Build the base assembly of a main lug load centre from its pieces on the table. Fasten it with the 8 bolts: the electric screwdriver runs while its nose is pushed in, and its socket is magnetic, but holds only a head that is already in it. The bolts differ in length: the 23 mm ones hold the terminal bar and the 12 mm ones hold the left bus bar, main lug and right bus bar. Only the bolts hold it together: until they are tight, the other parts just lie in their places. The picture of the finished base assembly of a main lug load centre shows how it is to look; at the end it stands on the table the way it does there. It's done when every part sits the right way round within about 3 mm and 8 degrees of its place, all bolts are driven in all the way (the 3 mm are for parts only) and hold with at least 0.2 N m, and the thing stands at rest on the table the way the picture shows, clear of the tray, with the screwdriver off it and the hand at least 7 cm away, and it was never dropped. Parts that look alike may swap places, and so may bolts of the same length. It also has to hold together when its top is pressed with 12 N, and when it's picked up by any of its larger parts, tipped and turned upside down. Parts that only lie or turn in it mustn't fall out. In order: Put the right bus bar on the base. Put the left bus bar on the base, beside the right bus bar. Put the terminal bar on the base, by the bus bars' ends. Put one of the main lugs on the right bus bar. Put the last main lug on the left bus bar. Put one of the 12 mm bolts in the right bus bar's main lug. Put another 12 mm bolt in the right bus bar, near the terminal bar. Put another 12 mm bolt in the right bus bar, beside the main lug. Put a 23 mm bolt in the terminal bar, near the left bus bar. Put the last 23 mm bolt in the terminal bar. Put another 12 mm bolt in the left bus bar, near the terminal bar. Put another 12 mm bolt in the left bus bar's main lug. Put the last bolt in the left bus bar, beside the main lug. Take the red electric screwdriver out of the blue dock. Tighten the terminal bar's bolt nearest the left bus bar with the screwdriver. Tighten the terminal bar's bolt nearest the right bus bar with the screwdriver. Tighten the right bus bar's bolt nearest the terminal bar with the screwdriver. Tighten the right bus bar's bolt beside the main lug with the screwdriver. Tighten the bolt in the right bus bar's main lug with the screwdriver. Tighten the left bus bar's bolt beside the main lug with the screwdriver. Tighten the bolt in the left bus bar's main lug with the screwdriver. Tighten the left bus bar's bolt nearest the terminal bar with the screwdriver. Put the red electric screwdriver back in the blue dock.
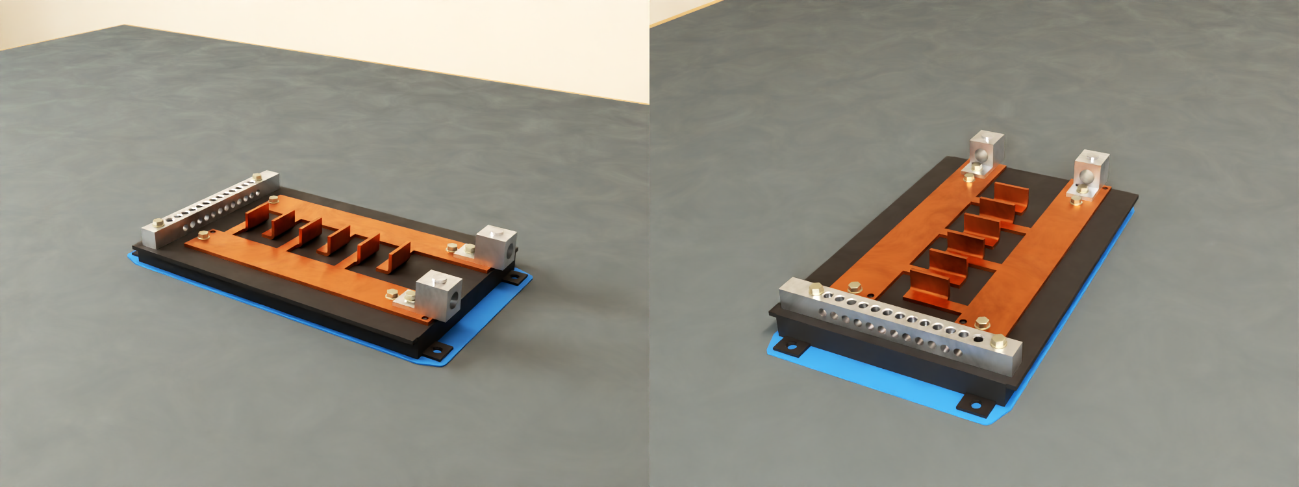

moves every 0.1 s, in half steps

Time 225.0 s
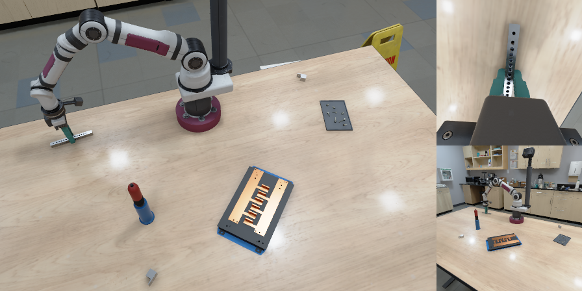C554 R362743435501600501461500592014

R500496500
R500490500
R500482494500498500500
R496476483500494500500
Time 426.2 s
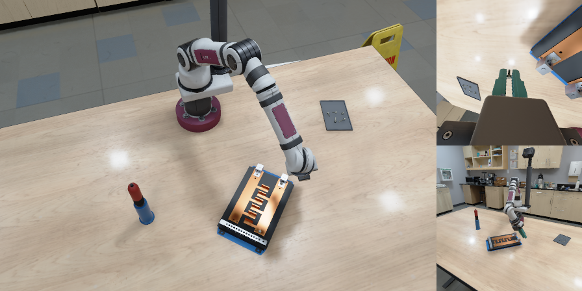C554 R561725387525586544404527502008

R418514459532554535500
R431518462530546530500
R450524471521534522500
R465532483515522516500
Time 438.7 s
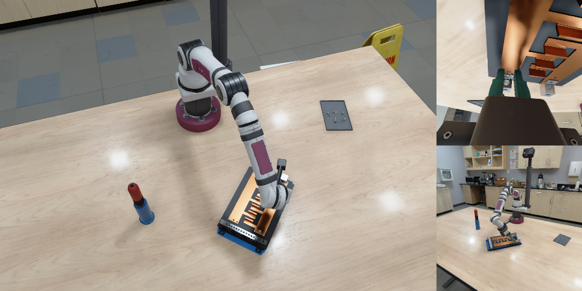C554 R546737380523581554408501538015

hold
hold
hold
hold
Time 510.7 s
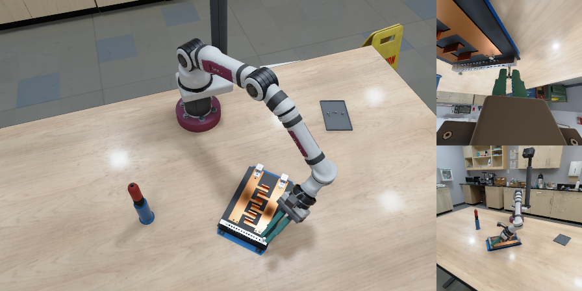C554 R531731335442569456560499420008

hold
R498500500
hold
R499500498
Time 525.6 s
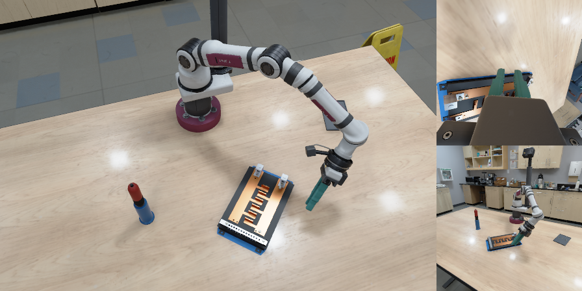C554 R563724357461582459481449416015

R575492572485564455500
R571494578487566455500
R564492580488568456500
R562492582492570459500
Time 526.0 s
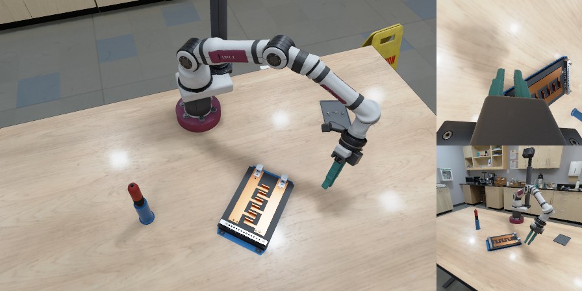C554 R579722373472589464429455445015

R559494585495572462500
R556496588497574464500
R556496590498574468500
R551498591501574471500
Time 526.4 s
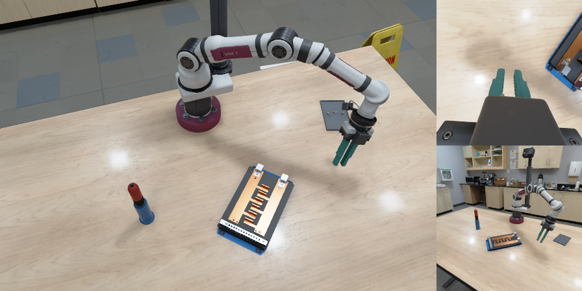C554 R592721394480594473402480500015

R547500592502574474500
R542502595501576478500
R538504596503578480500
R533504597504578484500
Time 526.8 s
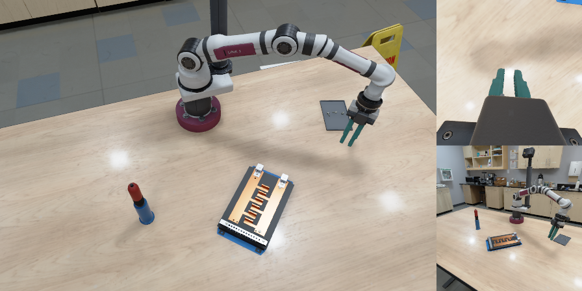C554 R601721414485597484416496554015

R531502599503578488500
R528502600502578490500
R526502601504580493500
R520504602503580497500
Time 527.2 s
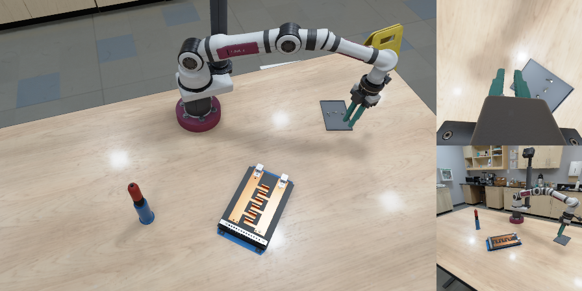C554 R608721436486599493459500591015

R513508602501578502500
R509514595501574504500
R506524584501564504500
R504530567501550504500
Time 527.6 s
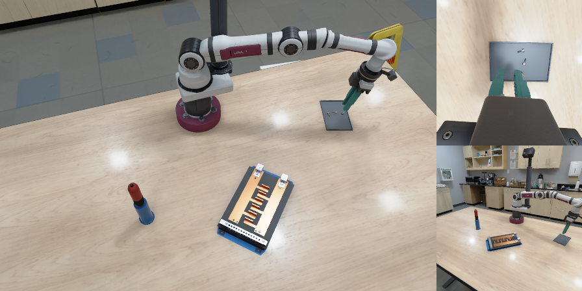C554 R610724457482598502512500599015

R501532546501534504500
R499530529501520502500
R500522515502510500500
R501514502
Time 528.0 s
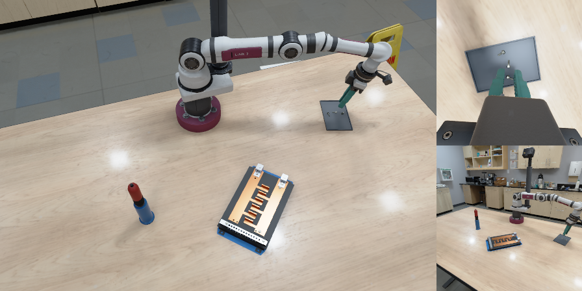C554 R610730464481598506530500595015

hold
hold
hold
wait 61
R500504500
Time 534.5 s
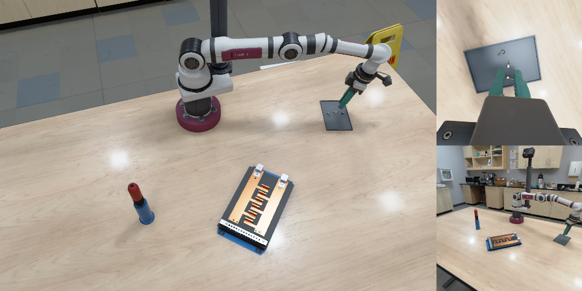C554 R610731464481598506530500595015

R500508500
R496516501500498500500
R494524500
R494528500500498500500
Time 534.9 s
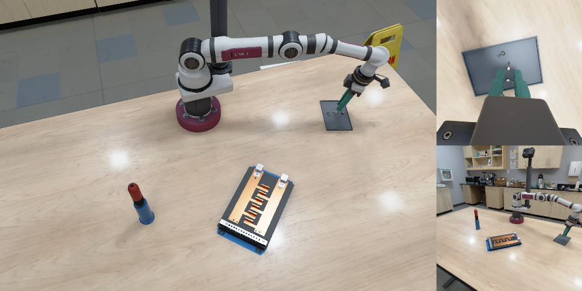C554 R610734464481598506529500596015

R494530499500498500500
R496528499
R498522500498498500500
R500516500
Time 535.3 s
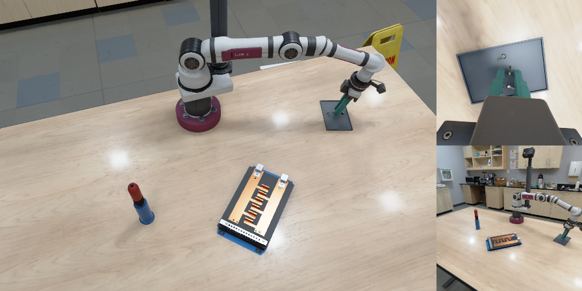C554 R609740464481598505528500596015

R500512500
R500508500
hold
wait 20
R500500500500500500485
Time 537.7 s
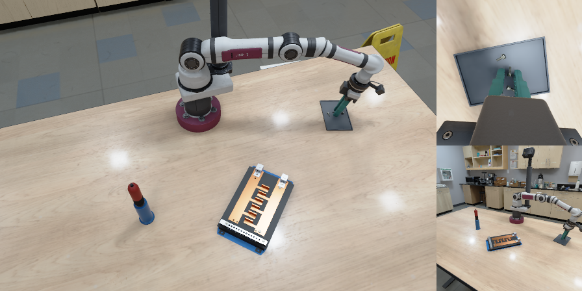C554 R609742464481598505528501596015

hold
hold
hold
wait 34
R500498500
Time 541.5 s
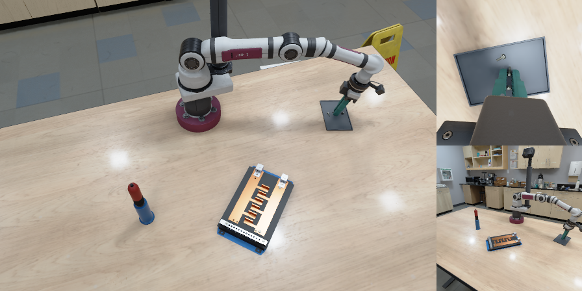C554 R609742464481598505528501596008

R500492500
R500484494500494498500
R497476481501484496500
R493472461502472492500
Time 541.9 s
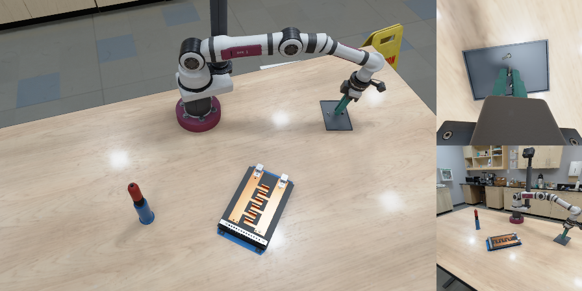C554 R608738461483598504519499598008

R490472442501456488500
R486474426497440487500
R479478412495428486500
R475482403493420488500
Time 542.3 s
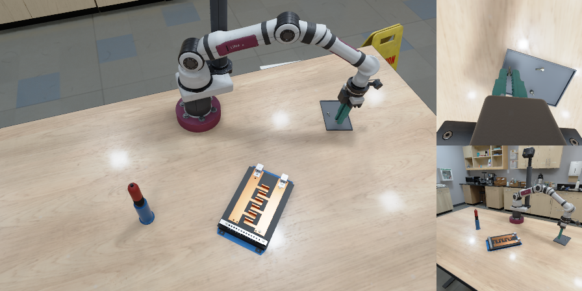C554 R604733444493600497473501596008

R472482400488418491500
R470484400483418494500
R467488401482418498500
R462492406479418503500
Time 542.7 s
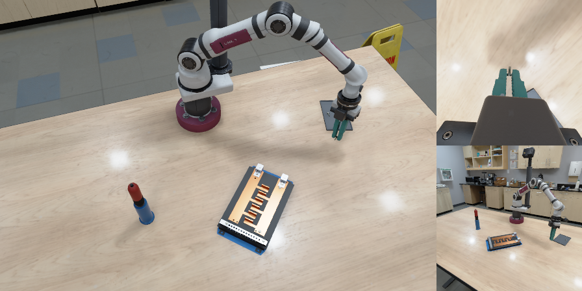C554 R597730422503599485423512562008

R453490410475420508500
R446490412472420512500
R445490416471422517500
R447488416471424524500
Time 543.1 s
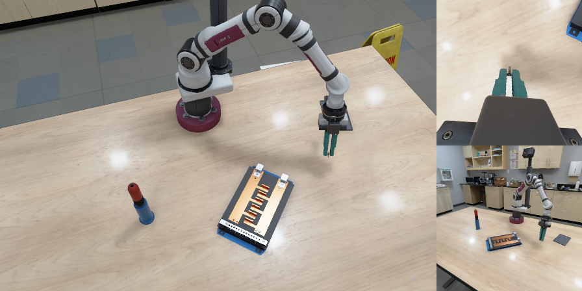C554 R586728404508595470401510505008

R445486416470426530500
R440488417469428533500
R438492420468430535500
R434494426469432540500
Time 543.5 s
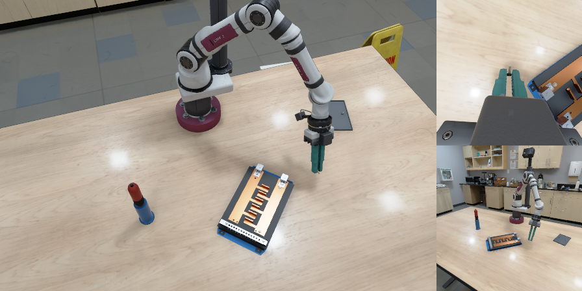C554 R575726388507589456410487459008

R430496433470436546500
R429498439471440550500
R430498443472442555500
R429500445475444558500
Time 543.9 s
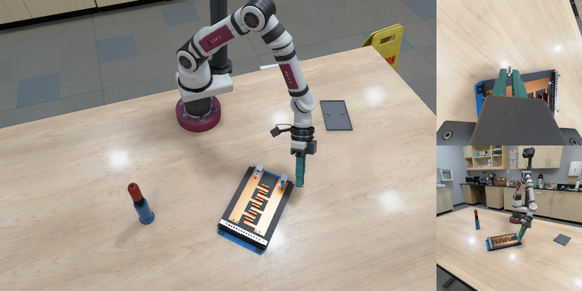C554 R558725374500579439456445429008

R425500446476448562500
R422500447478450564500
R425500452481452567500
R426502457484456570500
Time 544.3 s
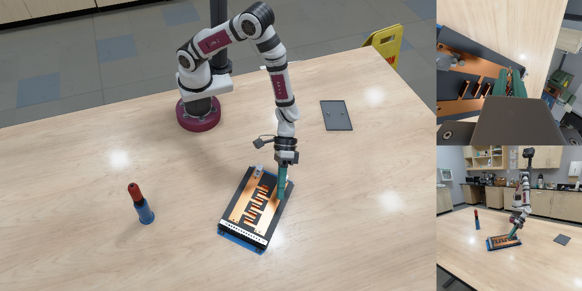C554 R542726364490568427514429431008

R423502460488460573500
R424504464489462576500
R425506469493466577500
R426506473497470578500
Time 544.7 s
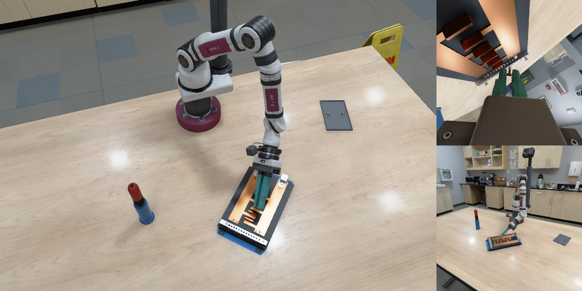C554 R526727357477555420567449446008

R425508479499472578500
R430512482500476574500
R444516484503482563500
R462518486502488548500
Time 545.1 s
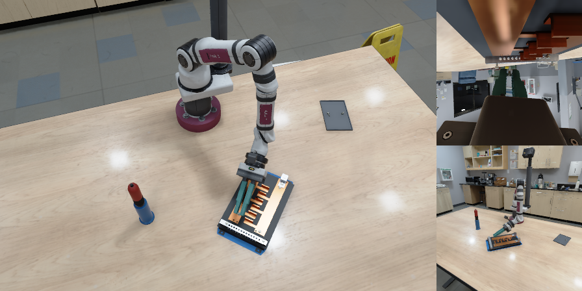C554 R512731353466542416591491459008

R475520492502492532500
R484520496501496519500
R493516496
R499510498
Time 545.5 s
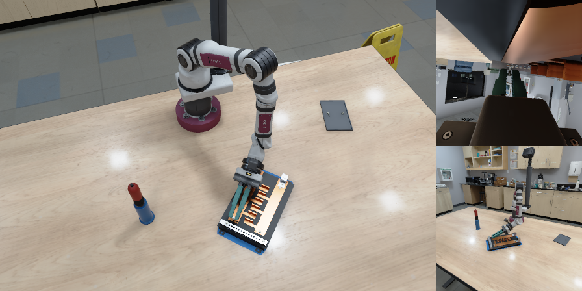C554 R509734352464539415592503462008

hold
hold
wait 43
R500502502
R500506502
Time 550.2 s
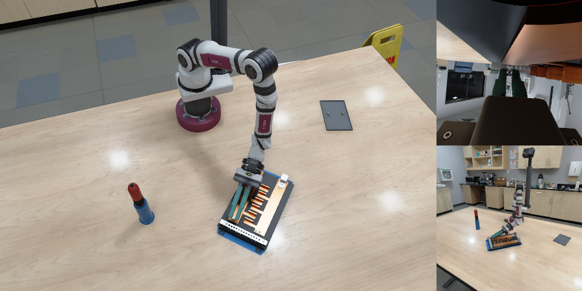C554 R509735353464539415592502462008

hold
R500504500
hold
R500502498
hold
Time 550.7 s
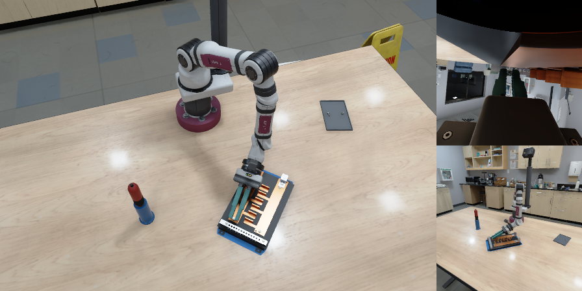C554 R509736353464539415592502461008

R502502499
R502502500
R500500502
hold
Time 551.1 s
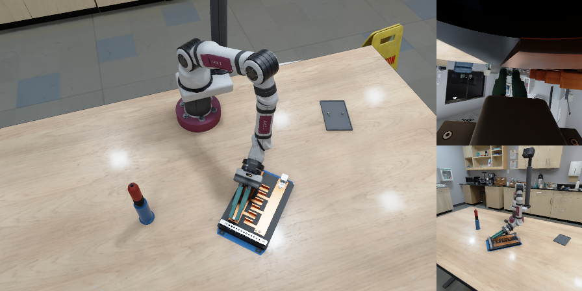C554 R509736353464539415592502462008

R500500502
R498500501
R498502500
R499500498
R499500498
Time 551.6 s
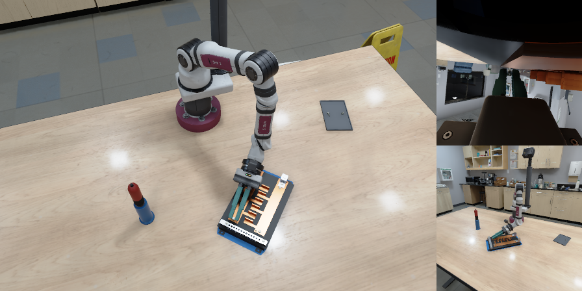C554 R509736353464539415592502462008

R500500498
hold
R502502499
R502504500
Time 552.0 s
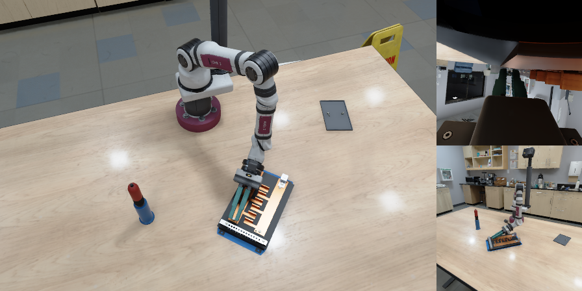C554 R509736352464539415592502461008

R502504500
hold
R500502500
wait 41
R500502500500500500514
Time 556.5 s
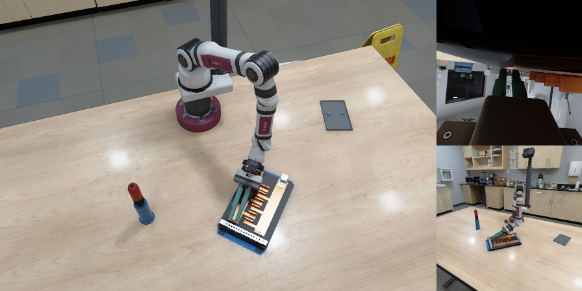C554 R509737353464538415592502461008

R500502500500500500507
hold
hold
hold
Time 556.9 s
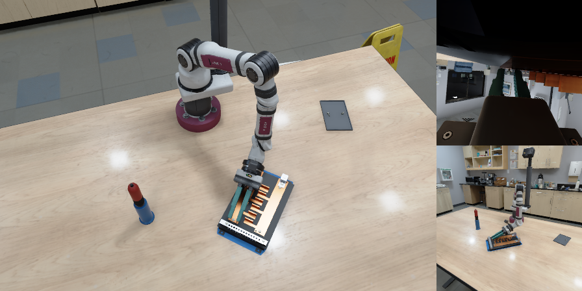C554 R510736352464538415592502461015

hold
hold
hold
hold
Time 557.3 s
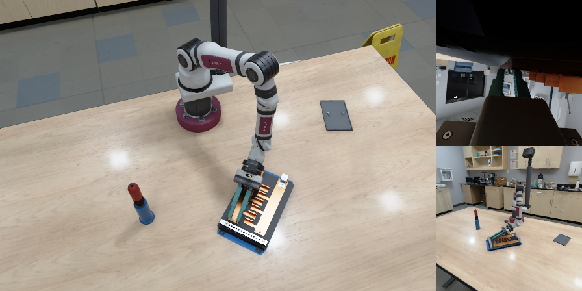C554 R510736352464538415592502461015

hold
hold
hold
hold
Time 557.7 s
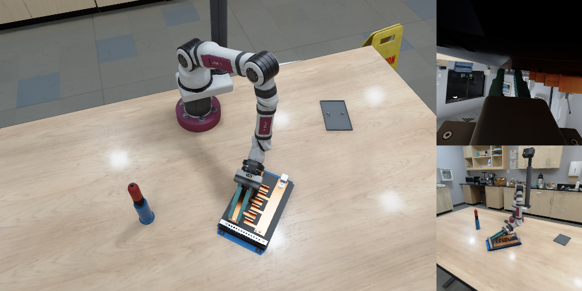C554 R510736352464538415592502461015

hold
hold
hold
hold
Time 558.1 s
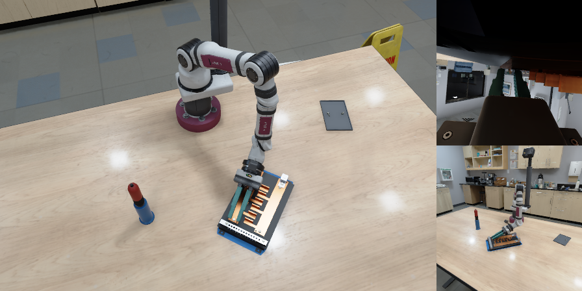C554 R510736352464538415592502461015

hold
hold
hold
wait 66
R501500502
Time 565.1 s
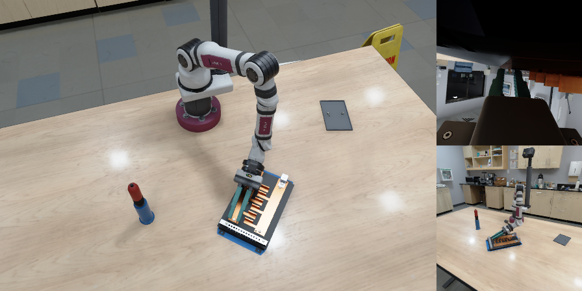C554 R510736352464538415592502461015

R503496505
R507490512501500496500
R514482518501502490500
R525476523499504479500
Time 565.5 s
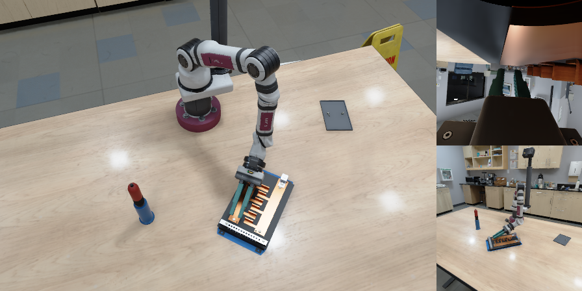C554 R511734355465540415592499461015

R539472526496508466500
R553472526494514449500
R566476523494518435500
R574482525496522425500
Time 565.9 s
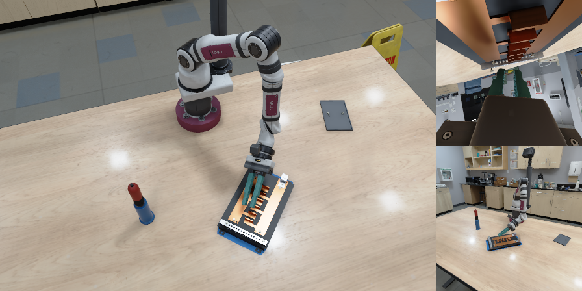C554 R522728360473548416582466454015

R578486526501526422500
R577486530503530422500
R578484536507532423500
R578482542511534424500
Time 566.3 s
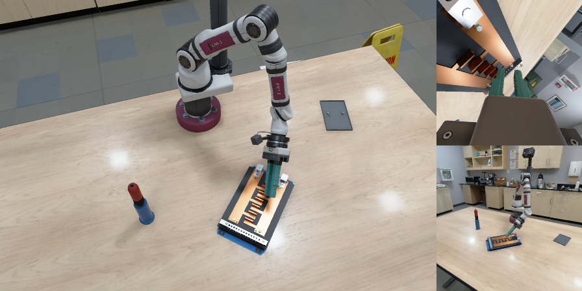C554 R537725366485559421546433441015

R578484544512538427500
R577488546516542430500
R578492549521544431500
R578494553523546434504
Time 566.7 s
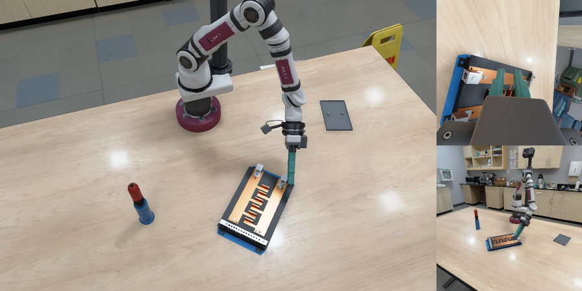C554 R555722377499573431481432429015

R572496559526550438500
R570496565529554441500
R571494570531556444500
R570494573532558448500
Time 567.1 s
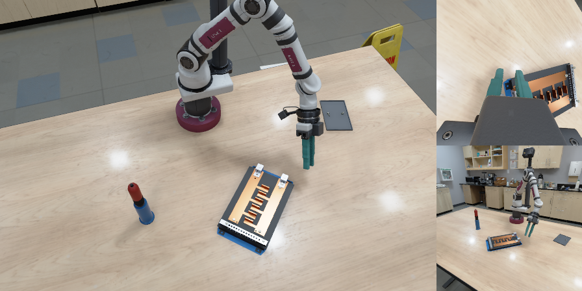C554 R568721389507582443436460434019

R567496577535560453500
R563498578535564457500
R556500580536566462500
R551500585537568468500
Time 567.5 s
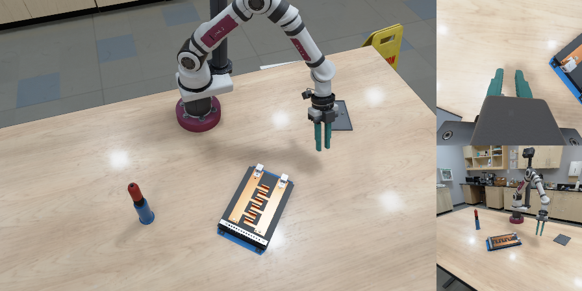C554 R582720408514591461404503474019

R552500587538570472500
R552500589536572478500
R546502594535574482500
R541502599534576488504
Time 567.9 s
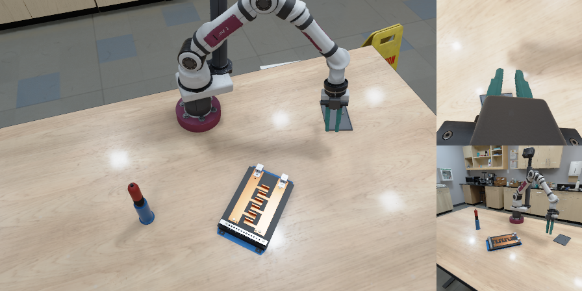C554 R593720427513597477407519530019

R535504600533576494500
R528506600530576497500
R523508599526574502500
R518514591521566505500
